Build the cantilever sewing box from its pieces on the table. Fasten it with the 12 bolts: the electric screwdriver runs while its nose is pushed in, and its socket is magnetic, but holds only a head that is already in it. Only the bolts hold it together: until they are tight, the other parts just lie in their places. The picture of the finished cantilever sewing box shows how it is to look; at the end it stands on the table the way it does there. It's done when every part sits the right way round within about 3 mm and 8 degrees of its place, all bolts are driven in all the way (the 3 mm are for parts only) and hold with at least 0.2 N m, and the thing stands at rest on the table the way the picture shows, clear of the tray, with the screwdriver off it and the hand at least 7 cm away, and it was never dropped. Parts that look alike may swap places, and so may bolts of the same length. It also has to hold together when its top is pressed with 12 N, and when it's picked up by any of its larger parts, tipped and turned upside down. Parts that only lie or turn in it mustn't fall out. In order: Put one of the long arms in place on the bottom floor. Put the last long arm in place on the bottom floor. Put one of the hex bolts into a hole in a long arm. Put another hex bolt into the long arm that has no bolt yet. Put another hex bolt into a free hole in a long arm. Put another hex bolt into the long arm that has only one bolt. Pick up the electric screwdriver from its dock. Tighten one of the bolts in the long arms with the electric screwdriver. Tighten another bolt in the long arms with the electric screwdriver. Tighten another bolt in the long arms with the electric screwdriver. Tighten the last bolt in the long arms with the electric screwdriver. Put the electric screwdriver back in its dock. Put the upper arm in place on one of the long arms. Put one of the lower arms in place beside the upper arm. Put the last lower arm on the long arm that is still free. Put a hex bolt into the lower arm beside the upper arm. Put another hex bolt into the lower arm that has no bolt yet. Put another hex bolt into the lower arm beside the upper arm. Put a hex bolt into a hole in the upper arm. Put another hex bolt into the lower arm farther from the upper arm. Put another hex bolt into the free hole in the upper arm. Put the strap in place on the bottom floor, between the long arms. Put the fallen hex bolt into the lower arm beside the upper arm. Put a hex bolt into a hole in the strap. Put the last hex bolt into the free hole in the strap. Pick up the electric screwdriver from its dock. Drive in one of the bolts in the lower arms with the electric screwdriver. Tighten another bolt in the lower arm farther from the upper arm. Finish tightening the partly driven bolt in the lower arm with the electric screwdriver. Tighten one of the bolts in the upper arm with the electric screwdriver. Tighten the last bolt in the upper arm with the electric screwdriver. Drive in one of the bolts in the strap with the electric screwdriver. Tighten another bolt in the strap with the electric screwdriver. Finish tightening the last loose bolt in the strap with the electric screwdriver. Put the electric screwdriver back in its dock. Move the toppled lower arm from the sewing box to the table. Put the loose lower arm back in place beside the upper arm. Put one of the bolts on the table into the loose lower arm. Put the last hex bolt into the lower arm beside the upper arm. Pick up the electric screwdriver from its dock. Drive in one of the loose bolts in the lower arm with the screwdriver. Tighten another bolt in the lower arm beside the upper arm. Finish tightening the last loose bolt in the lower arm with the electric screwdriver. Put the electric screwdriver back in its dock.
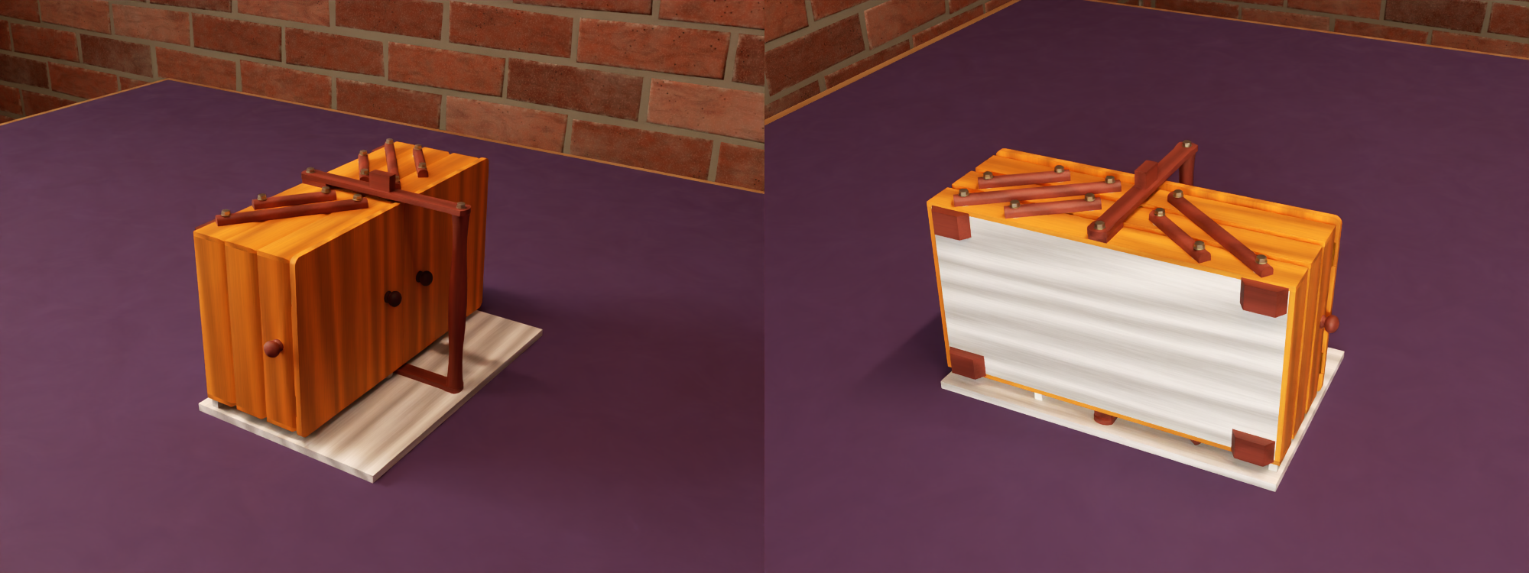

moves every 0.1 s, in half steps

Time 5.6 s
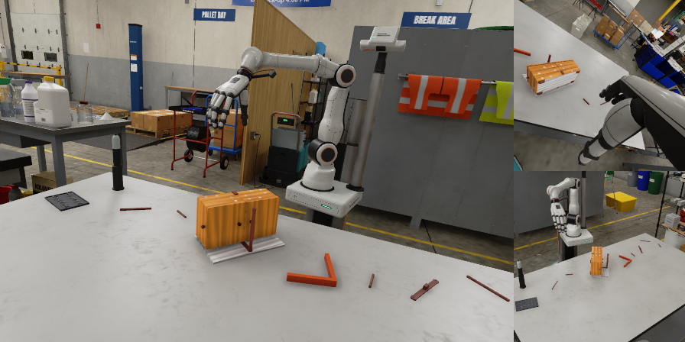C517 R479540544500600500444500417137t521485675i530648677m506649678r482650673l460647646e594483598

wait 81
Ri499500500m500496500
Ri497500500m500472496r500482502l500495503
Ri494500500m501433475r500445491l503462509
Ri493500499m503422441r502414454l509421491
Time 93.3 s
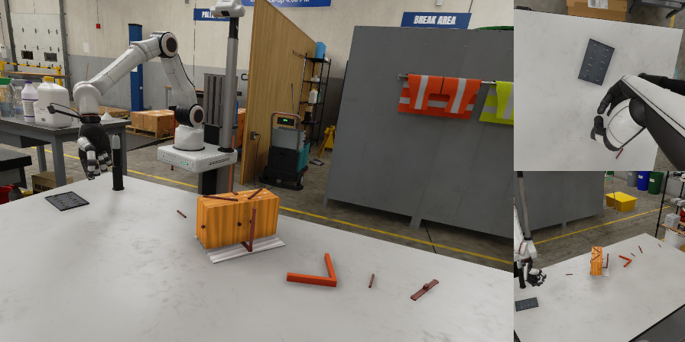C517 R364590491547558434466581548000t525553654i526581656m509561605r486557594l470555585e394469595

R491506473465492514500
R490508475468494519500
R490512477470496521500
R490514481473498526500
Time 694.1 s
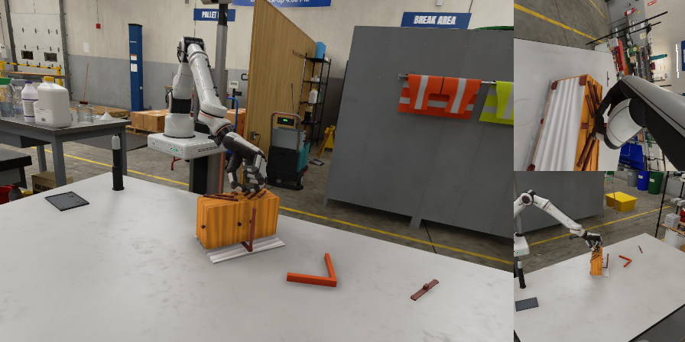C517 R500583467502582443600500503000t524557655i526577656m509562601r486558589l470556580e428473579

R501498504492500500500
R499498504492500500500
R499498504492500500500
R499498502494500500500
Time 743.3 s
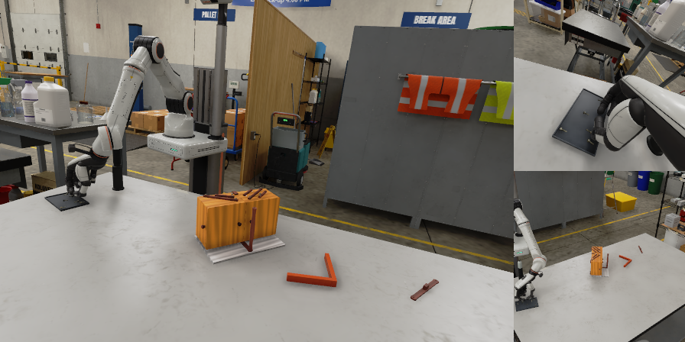C517 R335619510487597480420501559000t524553654i526581657m509562605r486557594l470555585e387478570

R498494493499496502500
R492486482498486506500
R488480468497478510500
R484476459496472514500
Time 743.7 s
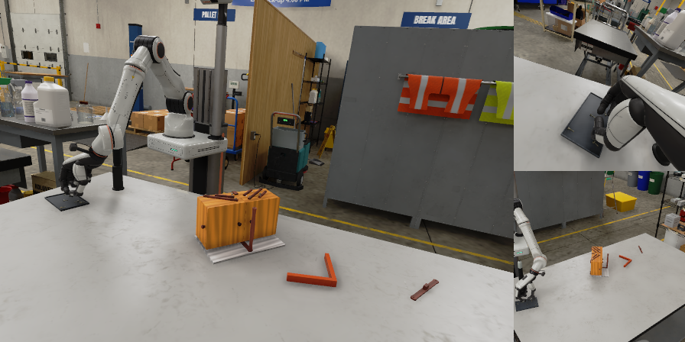C517 R333616504484596478413497549000t524553654i526581657m509562605r486557594l470555585e387477571

R481476452496468515500
R481476452494466515500
R481476452494466515500
R481474454495466517500
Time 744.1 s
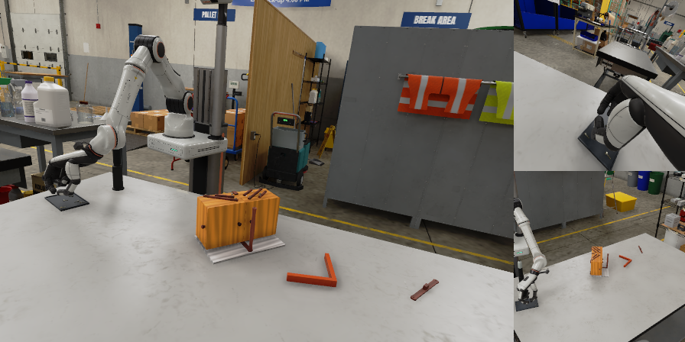C517 R329611493480594471404488525000t524553654i526581657m509562605r486557594l470555585e387477571

R479476455495466517500
R480478456494466517500
R480480458494466517500
R482480458495466517500
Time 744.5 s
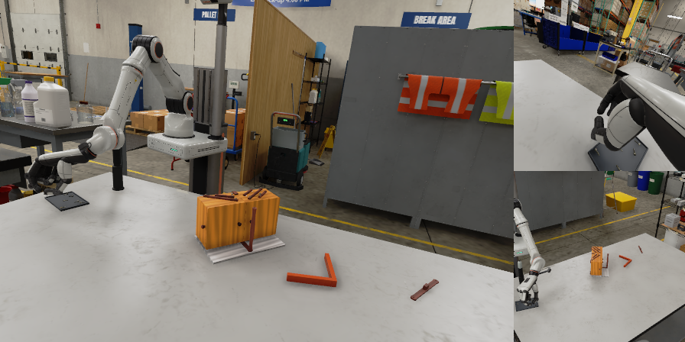C517 R324607482477590464403476500000t524553654i526581657m509562605r486557594l470555585e386477571

R482480458496466515500
R481480460496466515500
R482482464496466515500
R479484468496466515500
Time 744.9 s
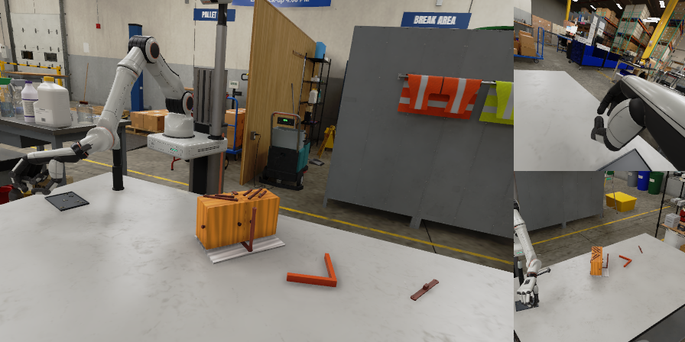C517 R320603472477587457410464476000t524553654i526581657m509562605r486557594l470555585e382478572

R479484470496466515500
R477486476494466515500
R476488479494464515500
R475490483496464514500
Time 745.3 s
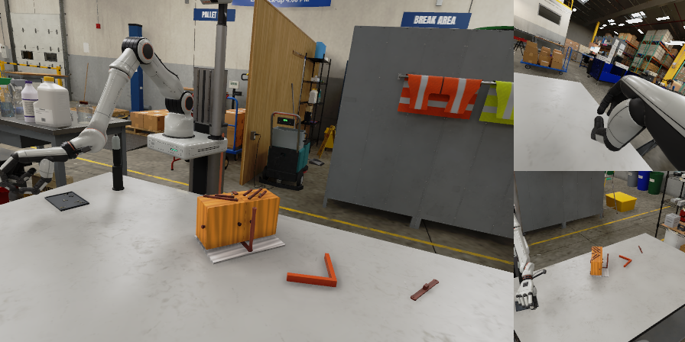C517 R316600466479584450424454454000t524553654i526581657m509562605r486557594l470555585e375479573

R474488487495466513500
R475490492495466511500
R476494496495464511500
R475494502494462509500
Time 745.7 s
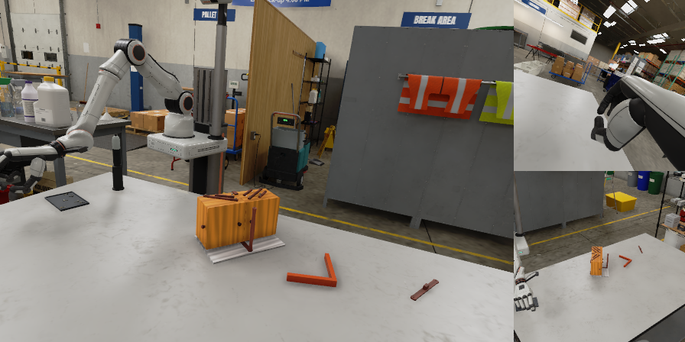C517 R311599463485581444443446438000t524553654i526581657m509562605r486557594l470555585e366481575

R476496506494462507500
R481496510494462507500
R488498513495462505500
R493500519498462501500
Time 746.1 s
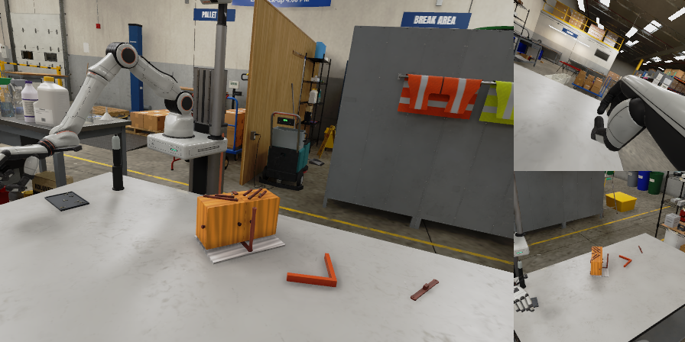C517 R308598464495579439463442427000t524553654i526581657m509562605r486557594l470555585e356485579

R498502522498462499500
R504504526498462499500
R509506529500462500500
R515508531504462499500
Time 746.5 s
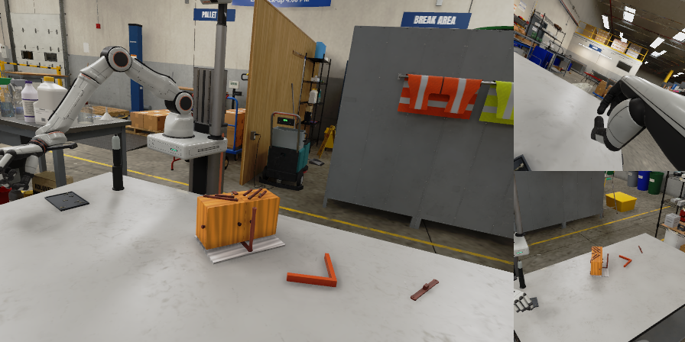C517 R310600470513580441489442419000t524553654i526581657m509562605r486557594l470555585e348489582

R519510530507462498500
R521514532507462498500
R520516534508464500500
R522516537510464501500
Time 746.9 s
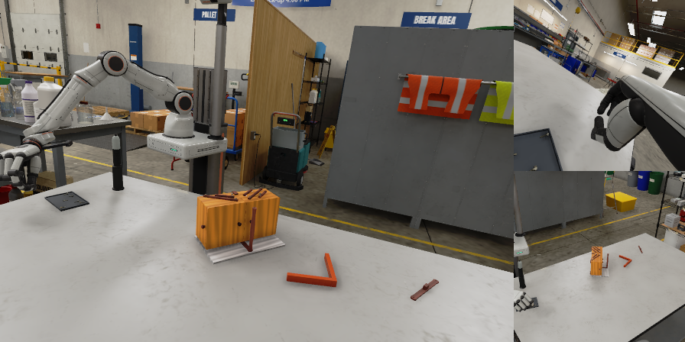C517 R316603477528583452512447416000t524553654i526581657m509562605r486557594l470555585e343494584

R523518539512464501500
R521522538514464502500
R522520537515464504500
R522520535517466505500
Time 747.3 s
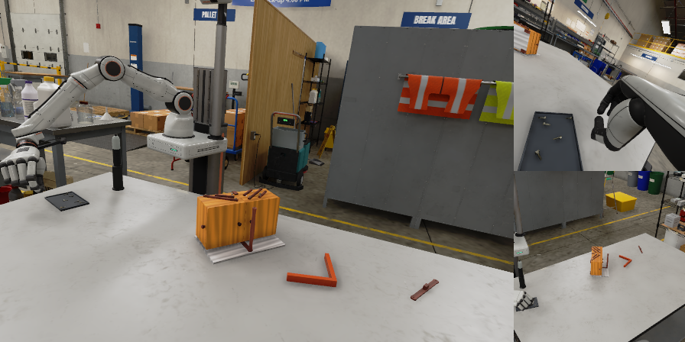C517 R321608486536588470536457417000t524553654i526581657m509562605r486557594l470555585e340499583

R521518532519466507500
R517518531519468507500
R513516528518468509500
R512516526518468511500
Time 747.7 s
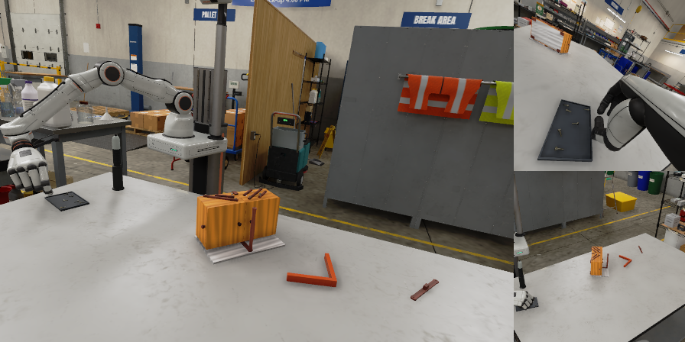C517 R324613493535593491558471424000t524553654i526581657m509562605r486557594l470555585e340505581

R511514519517470513500
R512514518517470515500
R511512513516470517500
R513510507516470517500
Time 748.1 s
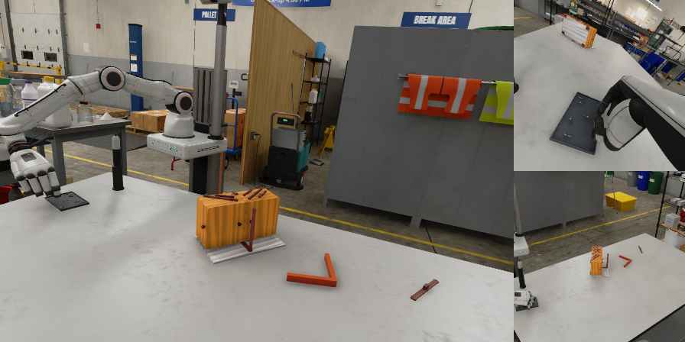C517 R326617497524597510576487436000t524553654i526581657m509562605r486557594l470555585e342509576

R514510502516470517500
R516510496514472518500
R514506495509480515500
R506500500
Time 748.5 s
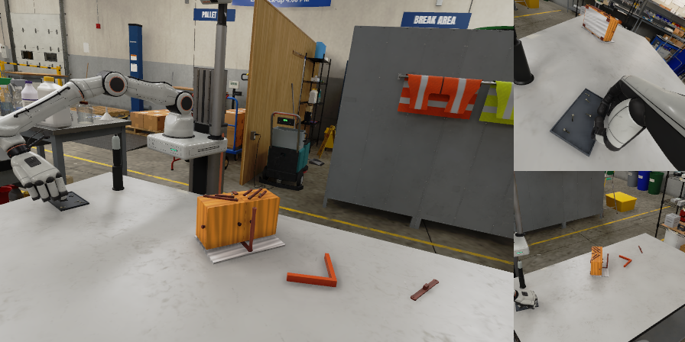C517 R328619497511597521586501450000t524553654i526581657m509562605r486557594l470555585e347514570

hold
R499498502500500500500
hold
hold
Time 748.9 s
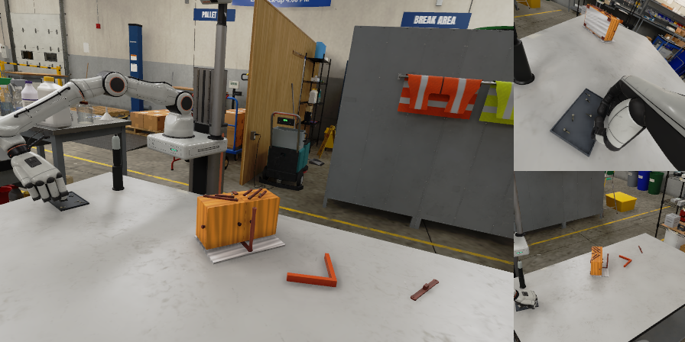C517 R328619497511597521587501450000t524553654i526581657m509562605r486557594l470555585e347515570

hold
hold
hold
R499498502
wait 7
R502498507499502498500
R508500518494506492500
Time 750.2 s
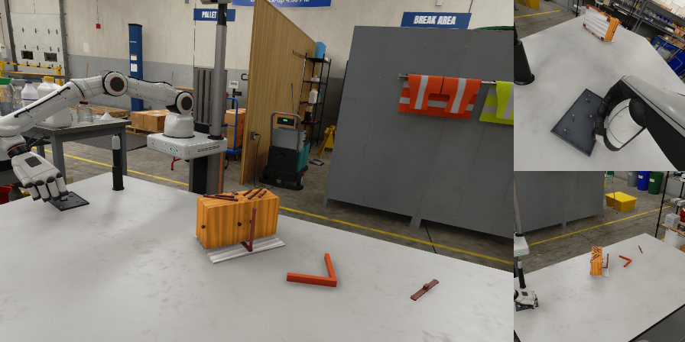C517 R328619498512597520586500449000t524553654i526581657m509562605r486557594l470555585e347514570

R510504525493510488500
R509512521493510488500
R507514514496506491500
R504512509
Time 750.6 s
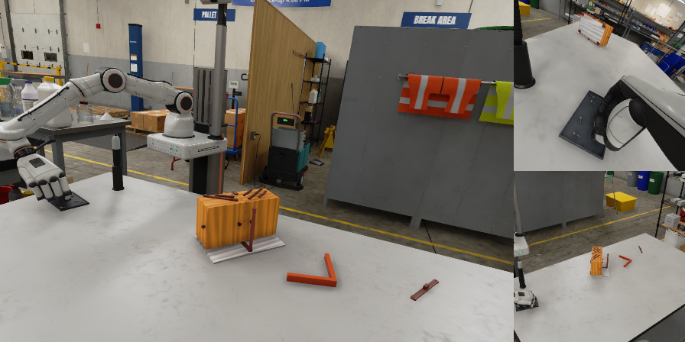C517 R330622502520597516583491445000t524553654i526581657m509562605r486557594l470555585e345511573

R501506502
R500502500
hold
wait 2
R501500502498500499500t501500501
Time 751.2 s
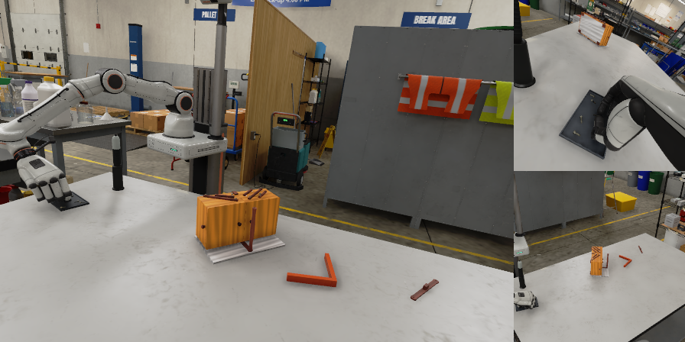C517 R330622501520597516583491445000t524553654i526581657m509562605r486557594l470555585e344512573

hold
R503498503
R503496503t500499501
R501498502
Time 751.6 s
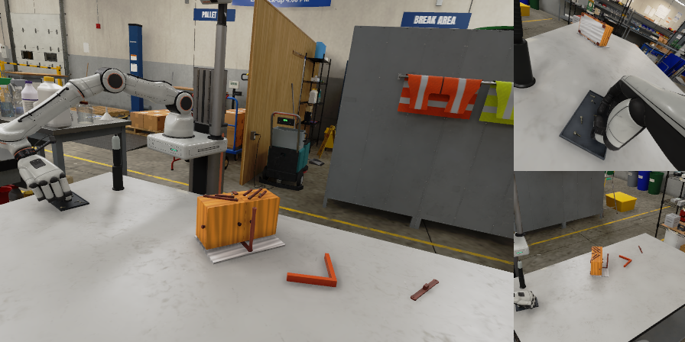C517 R331622502521597515583491445000t525553655i526581657m509562605r486557594l470555585e345511573

R501500502
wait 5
Rt499504500i500495500
Rt500505500
Ri501495500
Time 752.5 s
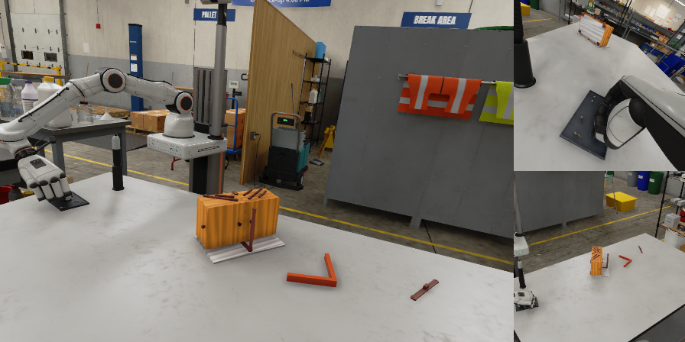C517 R331622502521597515583491445000t524556655i526578657m509562605r486557594l470555585e345511573

Rt500499500i500499500
Rt500500499i500498499m499500499r500500499l501500499
Rm499500498r500500497l501500498
R499498502m500500497l500501497
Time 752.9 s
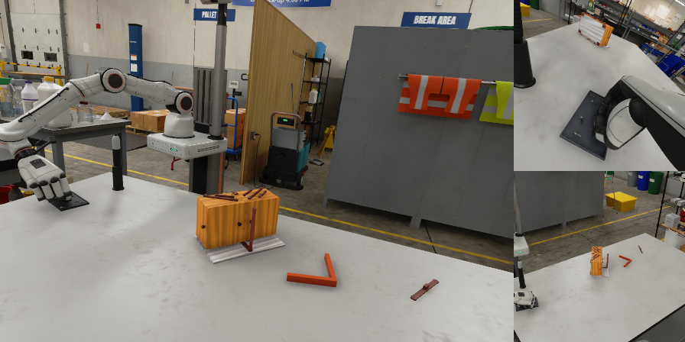C517 R331622502521597515583491445000t524556654i526577657m509562603r486557592l470556583e345511573

R499494502m500500497r500500497
R499488502
R500486500
R502486501
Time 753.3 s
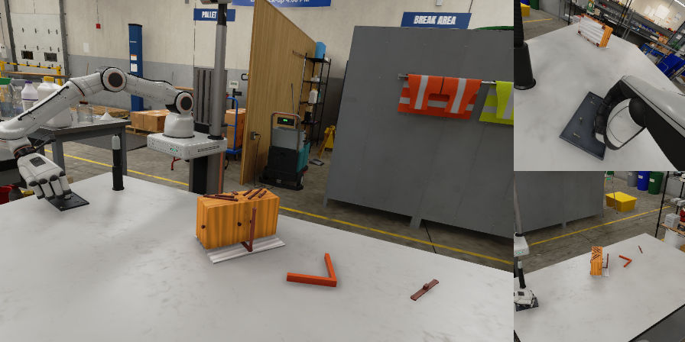C517 R330620502521597515583491445000t524555655i526577657m509562601r486557590l470556581e345510574

R501486502
R499488502
hold
hold
R501498502l501500499
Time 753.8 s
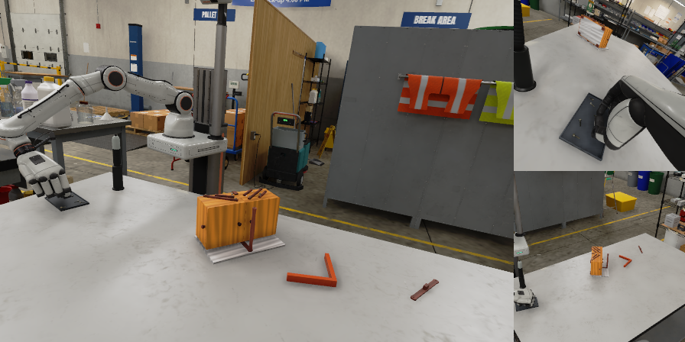C517 R330619502521597515583491445000t524555655i526577657m509562601r486557590l470556581e345509574

hold
hold
hold
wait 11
R511492499500498500500
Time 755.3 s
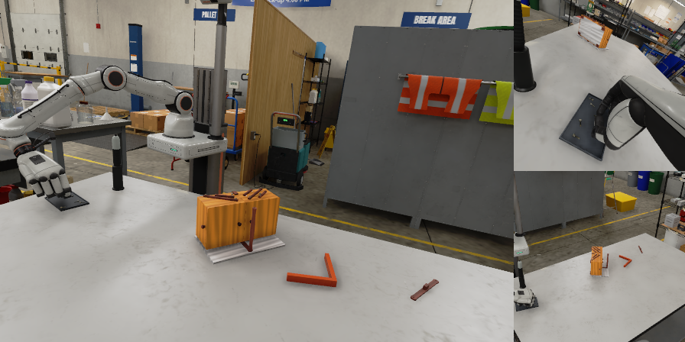C517 R331619502521597515583491445000t524555655i526577657m509562601r486557590l470556581e345509574

R524484496500496500500
R539478492500492500500
R549476488499488498500
R562476483499484498500
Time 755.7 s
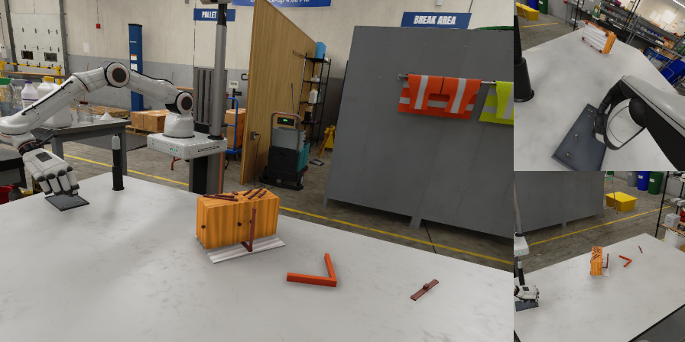C517 R340614499520597516587490451000t524555655i526577657m509562601r486557590l470556581e349505572

R572476484499482498500
R585474483497482497500
R591472484495480497500
R595470485495480497500
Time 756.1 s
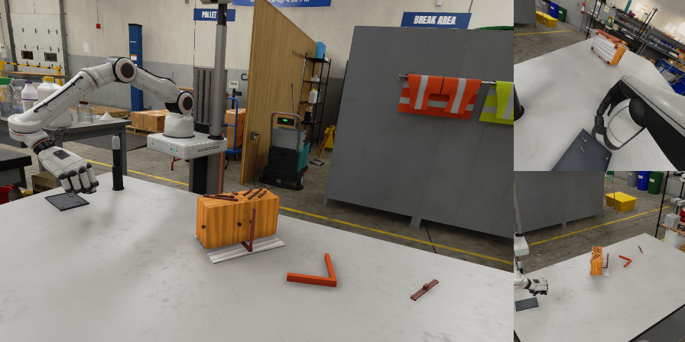C517 R359609495519597516593488465000t524555655i526577657m509562601r486557590l470556581e358500568

R593468483495480495500
R593468483495480495500
R595468483493480496500
R597466486493482496500
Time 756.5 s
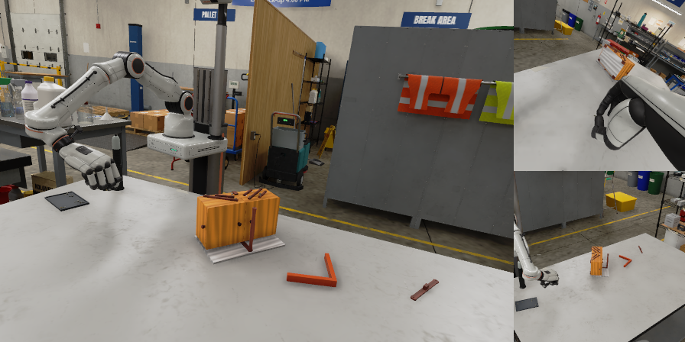C517 R380602491518597514597485481000t524555655i526577657m509562601r486557590l470556581e368494566

R594464489493482496500
R592462489491482496500
R595462485488482497500
R593466483488484497500
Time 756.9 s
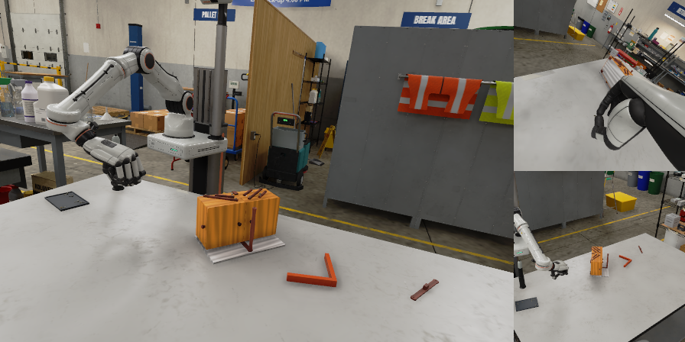C517 R401594487518598509598483496000t524555655i526577657m509562601r486557590l470556581e379489565

R592468487488484497500
R592468487488484497500
R596466488486486496500
R596468488486486496500
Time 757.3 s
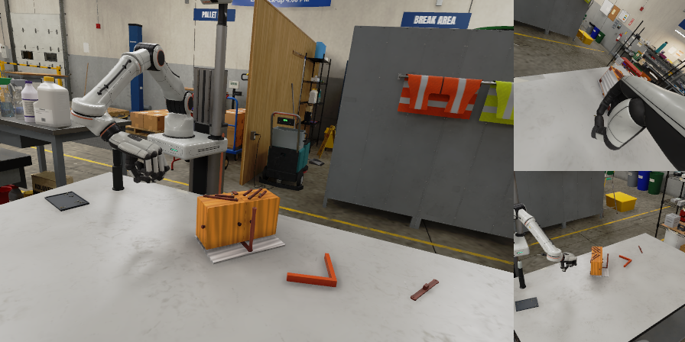C517 R422588483518598502598482509000t524555655i526577657m509562601r486557590l470556581e389485565

R596470488486486496500
R596470488484486498500
R596470488482488497500
R596470488484488498500
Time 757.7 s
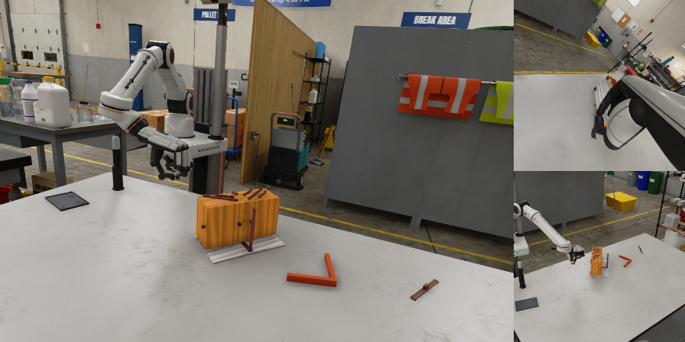C517 R443582480519598493596483521000t524555655i526577657m509562601r486557590l470556581e399482566

R598470488484488498500
R598472488482488499500
R597478492482488499500
R595482493482488497500
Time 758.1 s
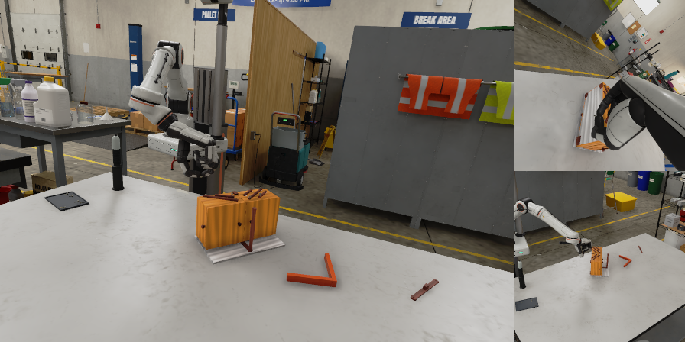C517 R465577476520597483594487532000t524555655i526577657m509562601r486557590l470556581e409481567

R595484493482488497500
R597486494482490499500
R599490494482490499500
R600492497484490500500
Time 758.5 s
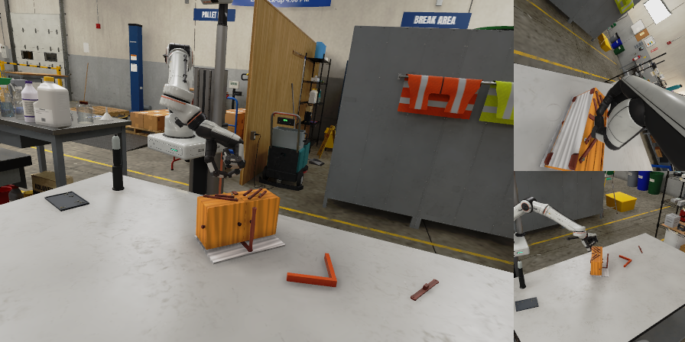C517 R484575474521594474591491541000t524555655i526577657m509562601r486557590l470556581e418482568

R598492498482490499500
R592496503482490497500
R589502507484490498500
R579506508486492498500
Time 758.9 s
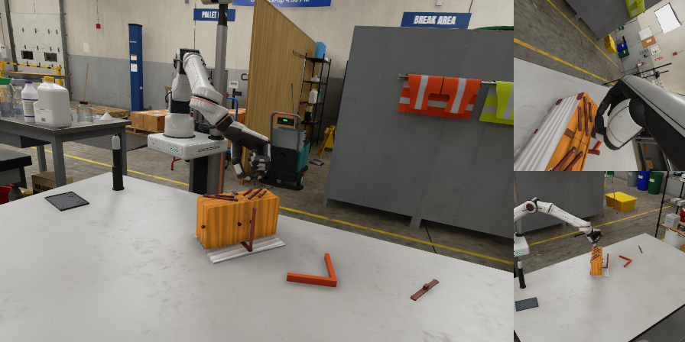C517 R508574474524590464587497549000t524555655i526577657m509562601r486557590l470556581e428485568

R566510509488492499500
R547514508492494500500
R533518509494496498500
R519518507
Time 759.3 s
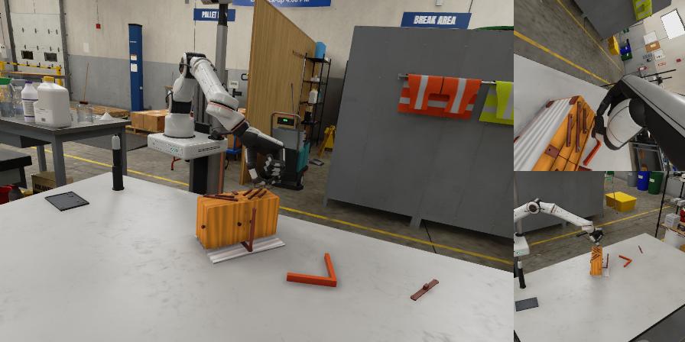C517 R517578475525588460585500553000t524555655i526577657m509562601r486557590l470556581e433489569

R505516503
R498508501498500499500
hold
hold
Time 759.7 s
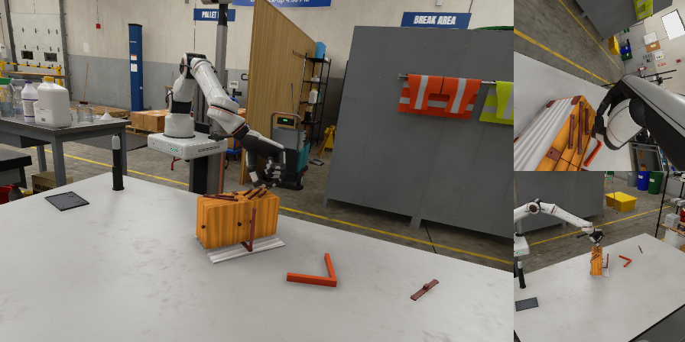C517 R518580475525588459585500553000t524555655i526577657m509562601r486557590l470556581e434489568

R499498502
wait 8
R497498503
R495500511
R493504519
R493506521
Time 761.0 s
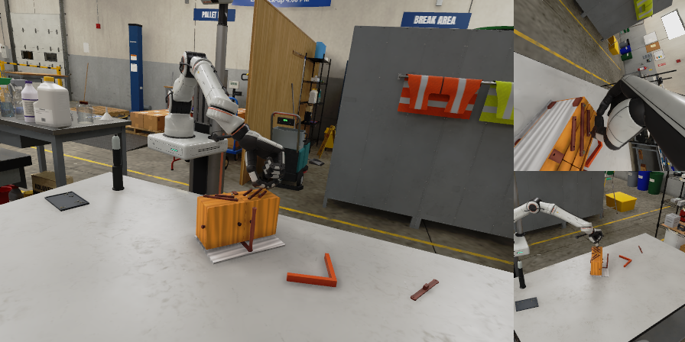C517 R518581476525588459585500553000t524555655i526577657m509562601r486557590l470556581e433487569

R494508515
R497506510
R498502506
hold
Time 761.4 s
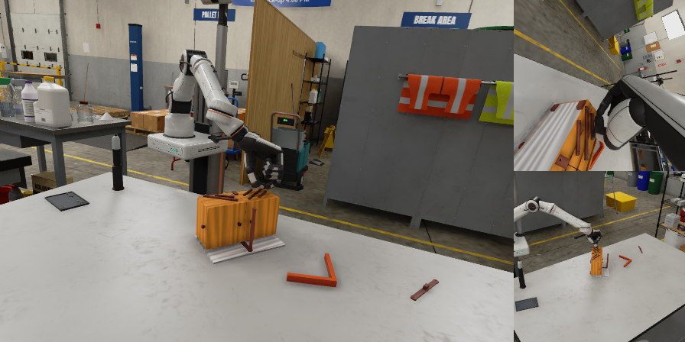C517 R517582479525588459585500553000t524555655i526577657m509562601r486557590l470556581e433486570

hold
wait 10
R499500502
hold
R499500502
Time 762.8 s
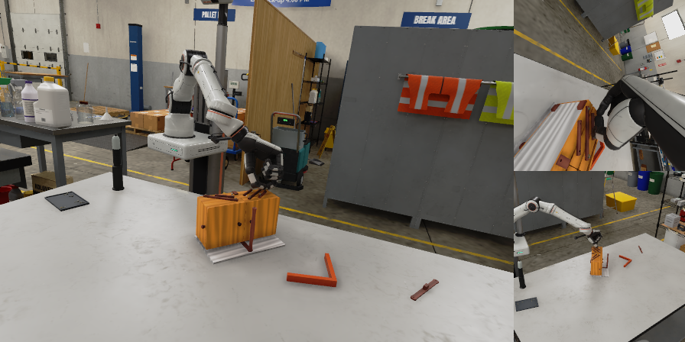C517 R517583479525588459585500553000t524555655i526577657m509562601r486557590l470556581e433486570

R499500502
hold
R501500502
hold
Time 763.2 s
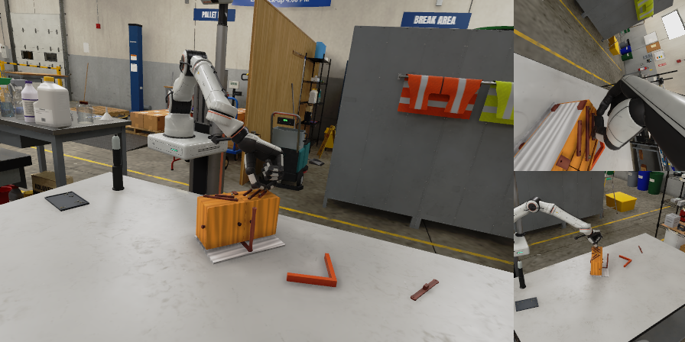C517 R517583479525588459585500553000t524555655i526576657m509562601r486557590l470556581e433487570

R499498502498500499500
R498496501495500497500
R497496503493500494500
R497498503491500494500
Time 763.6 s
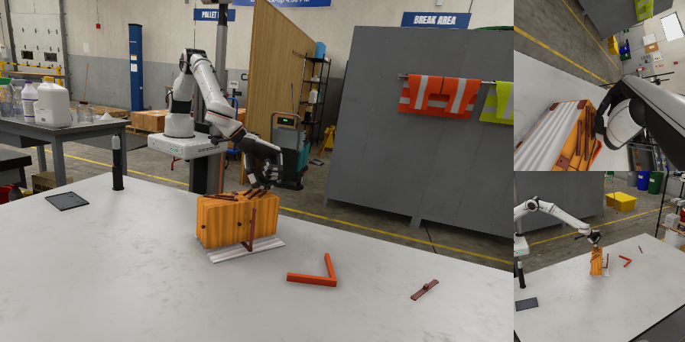C517 R517583479528585456585500553000t524555655i526576657m509562601r486557590l471556581e433485571

R497500505489500493500
R497498505489500493500
R497498503489500493500
R499498504489500495500
